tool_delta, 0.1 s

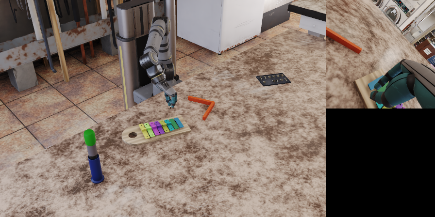R 8 894 1289, 5 100 2, 68 -2 -73, 0, tips 12 30 104, 13 48 106, 5 37 60. Base. Camera 967, -2 58 82, 100 3 0

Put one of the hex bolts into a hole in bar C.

R454490498500500509500t500501500i500498500m500500501 B500500500
